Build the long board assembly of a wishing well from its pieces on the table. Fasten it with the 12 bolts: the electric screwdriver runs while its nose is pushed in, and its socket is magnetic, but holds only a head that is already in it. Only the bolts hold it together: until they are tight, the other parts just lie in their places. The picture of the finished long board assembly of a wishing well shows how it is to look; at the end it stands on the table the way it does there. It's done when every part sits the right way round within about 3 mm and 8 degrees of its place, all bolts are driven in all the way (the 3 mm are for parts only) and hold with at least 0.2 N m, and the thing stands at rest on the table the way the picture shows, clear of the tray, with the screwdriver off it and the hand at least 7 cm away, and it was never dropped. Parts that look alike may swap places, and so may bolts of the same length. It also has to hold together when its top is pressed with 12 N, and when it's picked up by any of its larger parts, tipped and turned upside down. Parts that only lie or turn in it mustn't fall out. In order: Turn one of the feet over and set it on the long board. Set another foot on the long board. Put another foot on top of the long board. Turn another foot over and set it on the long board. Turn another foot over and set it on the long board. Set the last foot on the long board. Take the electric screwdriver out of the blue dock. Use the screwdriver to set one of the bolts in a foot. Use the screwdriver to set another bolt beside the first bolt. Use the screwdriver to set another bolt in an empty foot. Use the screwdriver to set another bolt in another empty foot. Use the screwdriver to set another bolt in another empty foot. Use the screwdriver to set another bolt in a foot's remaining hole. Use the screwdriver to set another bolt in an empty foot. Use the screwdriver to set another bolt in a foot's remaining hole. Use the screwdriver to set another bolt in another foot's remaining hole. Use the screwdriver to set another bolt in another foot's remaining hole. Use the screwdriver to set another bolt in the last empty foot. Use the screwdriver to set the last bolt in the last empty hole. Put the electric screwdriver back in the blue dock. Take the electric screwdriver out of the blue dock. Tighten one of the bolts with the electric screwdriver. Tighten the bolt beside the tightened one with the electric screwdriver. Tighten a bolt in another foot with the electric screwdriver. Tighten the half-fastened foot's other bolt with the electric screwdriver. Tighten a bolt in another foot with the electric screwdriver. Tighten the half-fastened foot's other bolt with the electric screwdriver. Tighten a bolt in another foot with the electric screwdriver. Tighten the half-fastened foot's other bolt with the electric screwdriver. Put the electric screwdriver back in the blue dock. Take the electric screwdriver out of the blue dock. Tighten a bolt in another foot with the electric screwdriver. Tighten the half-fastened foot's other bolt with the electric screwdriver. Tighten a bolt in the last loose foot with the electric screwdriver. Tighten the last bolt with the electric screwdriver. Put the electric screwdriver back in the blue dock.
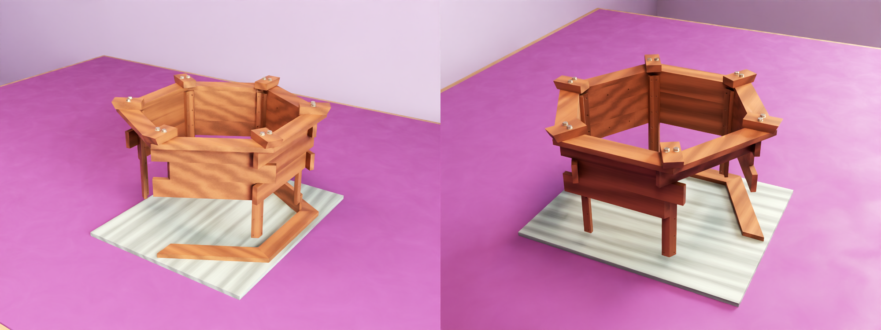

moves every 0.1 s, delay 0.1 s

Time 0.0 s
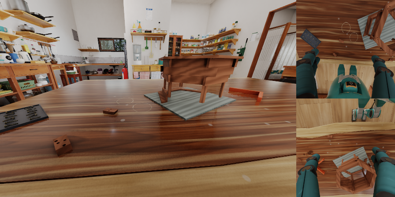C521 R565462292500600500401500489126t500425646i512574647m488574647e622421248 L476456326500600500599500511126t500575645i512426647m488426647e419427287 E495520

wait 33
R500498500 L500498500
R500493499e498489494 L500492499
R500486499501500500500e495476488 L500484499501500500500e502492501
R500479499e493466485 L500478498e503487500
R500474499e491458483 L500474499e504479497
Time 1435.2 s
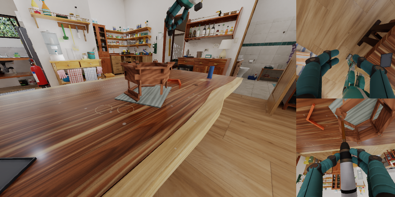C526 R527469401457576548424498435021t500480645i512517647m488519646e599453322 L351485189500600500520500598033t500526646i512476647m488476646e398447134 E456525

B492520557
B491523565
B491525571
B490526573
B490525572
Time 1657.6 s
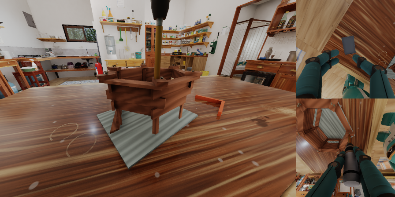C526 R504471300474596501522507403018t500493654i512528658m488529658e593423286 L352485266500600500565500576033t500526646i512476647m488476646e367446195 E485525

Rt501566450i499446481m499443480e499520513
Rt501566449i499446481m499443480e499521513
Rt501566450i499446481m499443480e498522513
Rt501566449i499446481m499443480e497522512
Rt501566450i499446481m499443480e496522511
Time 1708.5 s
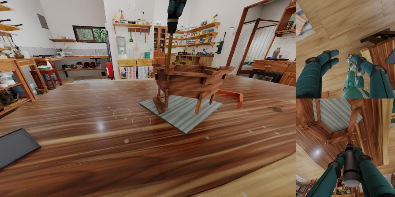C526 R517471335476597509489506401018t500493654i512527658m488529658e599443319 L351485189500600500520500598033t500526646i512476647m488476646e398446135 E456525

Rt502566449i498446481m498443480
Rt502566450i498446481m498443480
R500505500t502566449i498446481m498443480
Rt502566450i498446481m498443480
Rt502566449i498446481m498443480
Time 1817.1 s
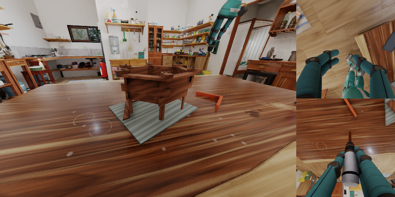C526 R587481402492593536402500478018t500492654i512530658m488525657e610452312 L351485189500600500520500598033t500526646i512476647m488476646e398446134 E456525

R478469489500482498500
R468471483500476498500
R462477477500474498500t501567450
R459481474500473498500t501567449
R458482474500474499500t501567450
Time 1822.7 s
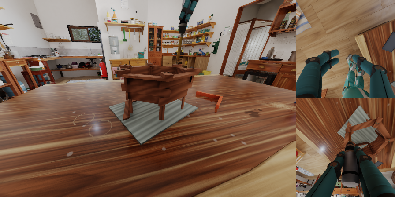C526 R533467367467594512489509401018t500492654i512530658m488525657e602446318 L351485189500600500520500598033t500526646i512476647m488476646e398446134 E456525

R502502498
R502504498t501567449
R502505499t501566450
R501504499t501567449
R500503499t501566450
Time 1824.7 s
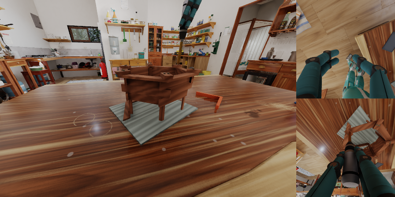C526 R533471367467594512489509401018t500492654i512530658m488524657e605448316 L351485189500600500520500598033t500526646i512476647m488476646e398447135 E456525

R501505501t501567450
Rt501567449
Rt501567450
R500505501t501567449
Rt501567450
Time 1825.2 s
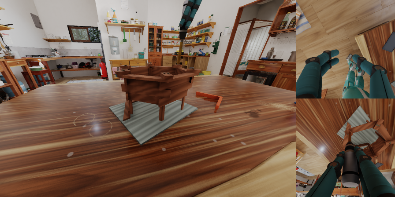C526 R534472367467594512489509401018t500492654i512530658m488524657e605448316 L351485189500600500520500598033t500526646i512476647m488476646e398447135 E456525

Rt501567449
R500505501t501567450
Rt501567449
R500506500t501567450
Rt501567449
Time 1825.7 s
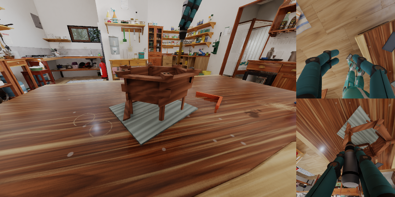C526 R533472367467594512489509401018t500492654i512530658m488524657e605448316 L351485189500600500520500598033t500526646i512476647m488476646e398447135 E456525

R501505501t501567450
R501505501t501567449
Rt501567450
R501506501t501567449
Rt501567450
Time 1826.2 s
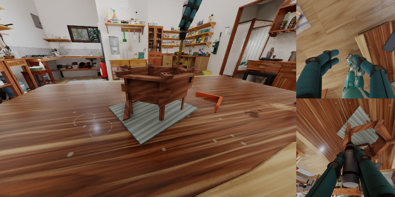C526 R534472367467594512489509401018t500492654i512530658m488524657e605448316 L351485189500600500520500598033t500526646i512476647m488476646e398447135 E456525

Rt501567449
R500505501t501567450
Rt501567449
Rt501567450
Rt501567449
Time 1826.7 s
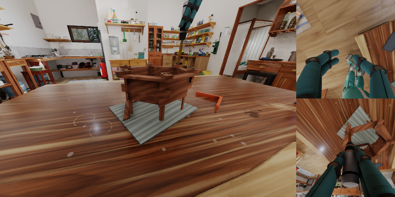C526 R534472367467594512489509401018t500492654i512530658m488524657e605448316 L351485189500600500520500598033t500526646i512476647m488476646e398447135 E456525

Rt501567450
Rt501567449
Rt501567450
Rt501567449
Rt501567450i499440478
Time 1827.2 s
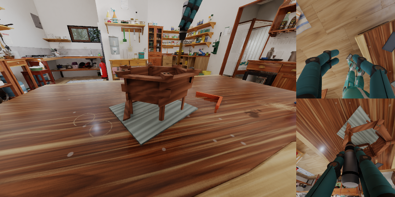C526 R534472367467594512489509401018t500492655i512530658m488524657e605448316 L351485189500600500520500598033t500526646i512476647m488476646e398447135 E456525

Rt501567449i499440478
Rt501567450i499440478
Rt501567449i499440478
Rt501567450i499440478
Rt501567449i499440478
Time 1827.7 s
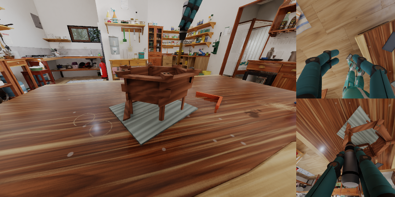C526 R534472367467594512489508401018t500492655i512530658m488524657e605448316 L351485189500600500520500598033t500526646i512476647m488476646e398447135 E456525

Rt501567450i499440478
Rt501567449i499440478
Rt501567450i499440478
Rt501567449i499440478m499447480
Rt501567450i499440478m499447480
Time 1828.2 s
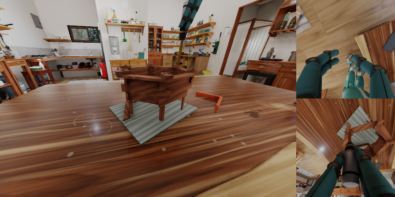C526 R534472367467594512489508401018t500492655i512530658m488524657e605448316 L351485189500600500520500598033t500526646i512476647m488476646e398447135 E456525

Rt501567449i499440478
Rt501567450i499440478m499447479
Rt501567449i499440478m499447479
Rt501567450i499440478m499447479
Rt501567449i499440478
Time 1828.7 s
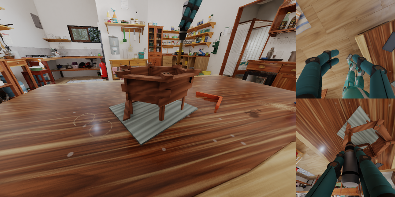C526 R534472367467594512489509401018t500492655i512530658m488524657e605448316 L351485189500600500520500598033t500526646i512476647m488476646e398447135 E456525

Rt501567450i499440478m499447480
Rt501567449i499440478m499447480
Rt501567450i499440478
Rt501567449i499440478m499447479
Rt501567450i499440478m499447479
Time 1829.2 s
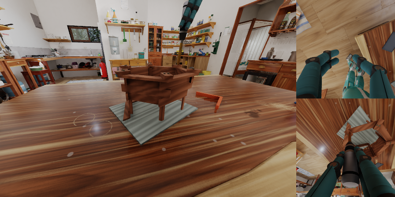C526 R534472367467594512489509401018t500492655i512530658m488524657e605448316 L351485189500600500520500598033t500526646i512476647m488476646e398447135 E456525

Rt501567449i499440478m499447479
Rt501567450i499440478m499447480
Rt501567449i499440478m499447480
Rt501567450i499440478m499447480
Rt501567449i499440478m499447479
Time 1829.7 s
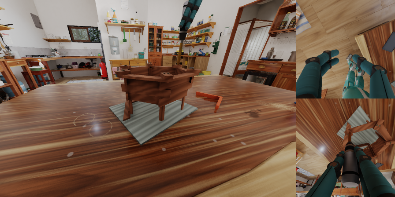C526 R534472367467594512489509401018t500492655i512530658m488524657e605448316 L351485189500600500520500598033t500526646i512476647m488476646e398447135 E456525

Rt501567450i499440478m499447479
Rt501567449i499440478m499447479
Rt501567450i499440478m499447480
Rt501567449i499440478m499447480
Rt501567450i499440478m499447480
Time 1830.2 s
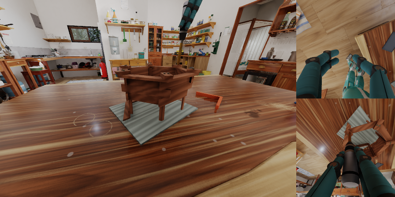C526 R534472367467594512489508401018t500492655i512530658m488524657e605448316 L351485189500600500520500598033t500526646i512476647m488476646e398447135 E456525

Rt501567449i499440478m499447479
Rt501567450i499440478m499447479
R500502501t501567449i499440478m499447479
R500495501t501567450i499440478m499447480
R499489501500500499500t501567449i499440478m499447480
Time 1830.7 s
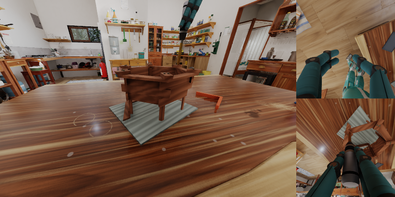C526 R534472367467594512489508401018t500492655i512530658m488524657e605448316 L351485189500600500520500598033t500526646i512476647m488476646e398447135 E456525

R495487503501500498500t501567450i499440478m499447480
R493488504501500497500t501567449i499440478m499447479
R493494506t501567450i499440478m499447479
R496498506t501567449i499440478m499447479
Rt501567450i499440478m499447480
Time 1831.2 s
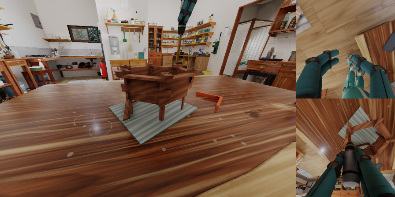C526 R531467368471595512489509401018t500492655i512530658m488524657e601444318 L351485189500600500520500598033t500526646i512476647m488476646e398447134 E456525

Rt501567449i499440478m499447480
Rt501567450i499440478m499447480
Rt501567449i499440478m499447479
Rt501567450i499440478m499447479
R500500500t501567449i499440478m499447479
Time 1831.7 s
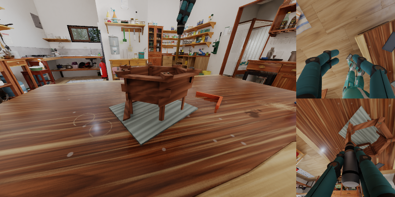C526 R531467369470595512489509401018t500492655i512530658m488524657e600444319 L351485189500600500520500598033t500526646i512476647m488476646e398447134 E456525

Rt501567450i499440478m499447480
Rt501567449i499440478m499447480
Rt501567450i499440478m499447480
Rt501567449i499440478m499447479
Rt501567450i499440478m499447479
Rt501567449i499440478m499447479
Rt501567450i499440478m499447480
Rt501567449i499440478m499447480
Rt501567450i499440478m499447480
Rt501567449i499440478m499447479
Rt501567450i499440478m499447479
Rt501567449i499440478m499447479
Rt501567450i499440478m499447480
Rt501567449i499440478m499447480
Rt501567450i499440478m499447480
Rt501567449i499440478m499447479
Rt501567450i499440478m499447479
Rt501567449i499440478m499447479
Rt501567450i499440478m499447480
Rt501567449i499440478m499447480
Rt501567450i499440478m499447480
Rt501567449i499440478m499447479
Rt501567450i499440478m499447479
Rt501567449i499440478m499447479
Rt501567450i499440478m499447480
Rt501567449i499440478m499447480
Rt501567450i499440478m499447480
Rt501567449i499440478m499447479
Rt501567450i499440478m499447479
Rt501567449i499440478m499447479
Rt501567450i499440478m499447480
Rt501567449i499440478m499447480
Rt501567450i499440478m499447480
Rt501567449i499440478m499447479
Rt501567450i499440478m499447479
Rt501567449i499440478m499447479
Rt501567450i499440478m499447480
Rt501567449i499440478m499447480
Rt501567450i499440478m499447480
Rt501567449i499440478m499447479
R500500499t501567450i499440478m499447479
R500501496t501567449i499440478m499447479
R501502496t501567450i499440478m499447480
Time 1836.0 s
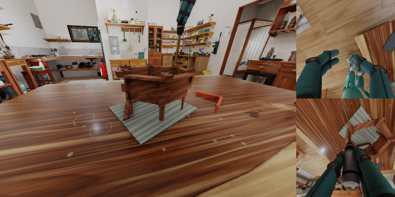C526 R531467369471595512489509401018t500492655i512530658m488524657e600444318 L351485189500600500520500598033t500526646i512476647m488476646e398447134 E456525

R501503498t501567449i499440478m499447480
R500504499t501567450i499440478m499447480
R499504500499500500500t501567449i499440478m499447479
R499504500t501567450i499440478m499447479
R500504500t501567449i499440478m499447479
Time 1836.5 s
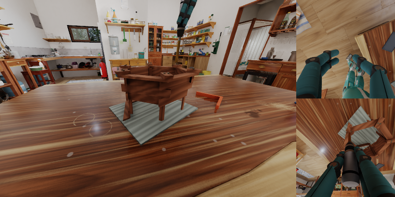C526 R531470368470595512489509401018t500492655i512530658m488524657e601445318 L351485189500600500520500598033t500526646i512476647m488476646e398447134 E456525

R501507500t501567450i499440478m499447480
R501509500t501567449i499440478m499447480
R500508500t501567450i499440478m499447480
R500507500t501567449i499440478m499447480
R500507501t501567450i499440478m499447480
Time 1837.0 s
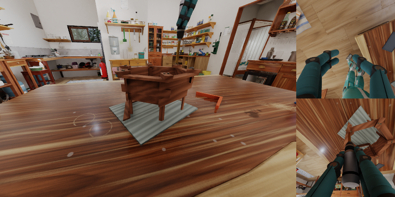C526 R531471368470595512489509401018t500492655i512530658m488524657e602445318 L351485189500600500520500598033t500526646i512476647m488476646e398447135 E456525

R501506501t501567449i499440478m499447480
Rt501567450i499440478m499447480
Rt501567449i499440478m499447480
Rt501567450i499440478m499447480
Rt501567449i499440478m499447480
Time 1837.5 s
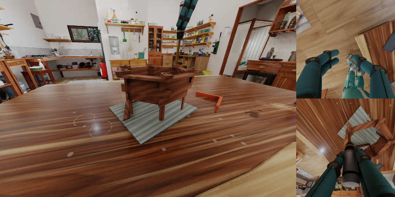C526 R531471368470595512489509401018t500492655i512529658m488524657e602446318 L351485189500600500520500598033t500526646i512476647m488476646e398447135 E456525

Rt501567450i499440478m499447480
Rt501567449i499440478m499447480
R500505501t501567450i499440478m499447480
Rt501567449i499440478m499447480
R500506500t501567450i499440478m499447480
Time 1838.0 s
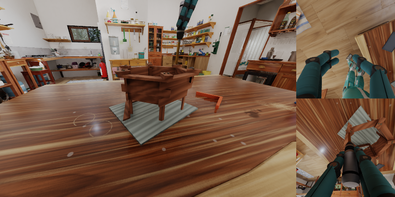C526 R531472368470595512489509401018t500492655i512529658m488524657e602446318 L351485189500600500520500598033t500526646i512476647m488476646e398447135 E456525

Rt501567449i499440478m499447480
Rt501567450i499440478m499447480
R501505501t501567449i499440478m499447480
Rt501567450i499440478m499447480
R501505500t501567449i499440478m499447480
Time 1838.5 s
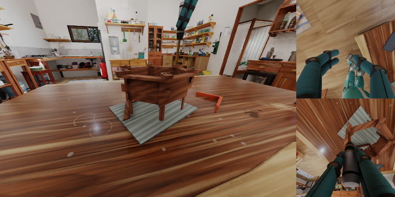C526 R531472368470595512489509401018t500492655i512529658m488524657e602446318 L351485189500600500520500598033t500526646i512476647m488476646e398447135 E456525

Rt501567450i499440478m499447480
R501505500t501567449i499440478m499447480
Rt501567450i499440478m499447480
Rt501567449i499440478m499447480
R500505500t501567450i499440478m499447480
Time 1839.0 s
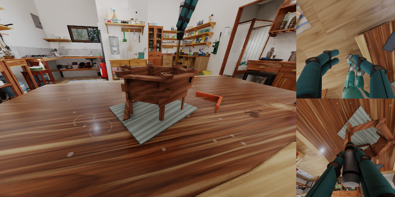C526 R531472368470595512489509401018t500492655i512529658m488524657e602446318 L351485189500600500520500598033t500526646i512476647m488476646e398447135 E456525

R500506500t501567449i499440478m499447480
R501506500t501567450i499440478m499447480
Rt501567449i499440478m499447480
Rt501567450i499440478m499447480
Rt501567449i499440478m499447480
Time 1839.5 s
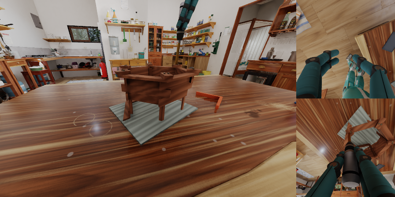C526 R531472368470595512489509401018t500492655i512529658m488524657e602446318 L351485189500600500520500598033t500526646i512476647m488476646e398447135 E456525

R500506501t501567450i499440478m499447480
Rt501567449i499440478m499447480
Rt501567450i499440478m499447480
Rt501568449i499440478m499447479
Rt501567450i499440478m499447480
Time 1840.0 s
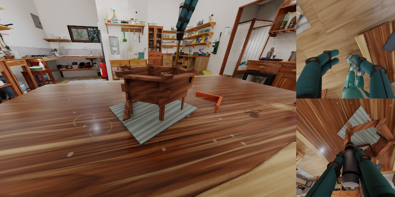C526 R531472368470595512490509401018t500492655i512529658m488524657e602446318 L351485189500600500520500598033t500526646i512476647m488476646e398447135 E456525

Rt501568449i499440478m499447480
Rt501567450i499440478m499448480
Rt501568449i499440478m499448480
Rt501567450i499440478m499448480
Rt501568449i499440478m499448480
Rt501567450i499440478m499448480
Rt501568449i499440478m499448480
Rt501567450i499440478m499448480
Rt501568449i499440478m499448480
Rt501567450i499440478m499448480
Rt501568449i499440478m499448480
Rt501567450i499440478m499448480
Rt501568449i499440478m499448480
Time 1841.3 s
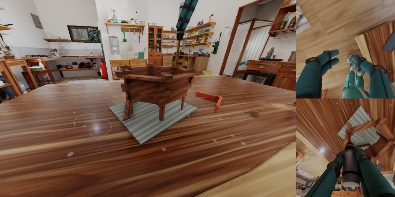C526 R531472368470595512489509401018t500492655i512529658m488524657e602446318 L351485189500600500520500598033t500526646i512476647m488476646e398447135 E456525

Rt501567450i499440478m499448480
Rt501568449i499440478m499448480
Rt501567450i499440478m499448480
Rt501568449i499440478m499448480
Rt501567450i499440478m499448480
Rt501568449i499440478m499448480
Rt501567450i499440478m499448480
Rt501568449i499440478m499448480
Rt501567450i499440478m499448480
Rt501568449i499440478m499448480
Rt501567450i499440478m499448480
Rt501568449i499440478m499448480
Rt501567449i499440478m499448480
Rt501568449i499440478m499448480
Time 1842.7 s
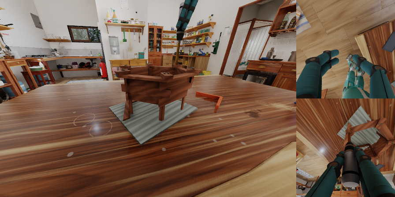C526 R531472368470595512489509401018t500492655i512529658m488524657e602446318 L351485189500600500520500598033t500526646i512476647m488476646e398447135 E456525

Rt501567450i499440478m499448480
Rt501568449i499440478m499448480
Rt501567450i499440478m499448480
Rt501568449i499440478m499448480
Rt501567450i499440478m499448480
Rt501568449i499440478m499448480
Rt501567450i499440478m499448480
R501501501t501568449i499440478m499448480
R501492501t501567450i499440478m499448480
R497487505498504501500t501568449i499440478m499448480
R487488515494511504500t501567450i499440478m499448480
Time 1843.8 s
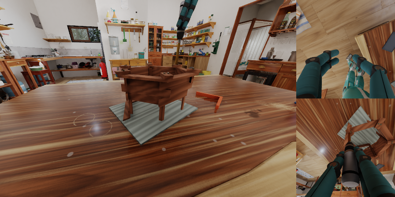C526 R531471368471595511489509401018t500492655i512529658m488524657e601445318 L351485189500600500520500598033t500526646i512476647m488476646e398447134 E456525

R478494522492516505500t501568449i499440478m499448480
R468498524493516502500t501567450i499440478m499448480
R462498520496514498500t501568449i499440478m499448480e461482513
R462498510501513496500t501567450i499440478m499448480
R466499502505512495500t501568449i499440478m499448480
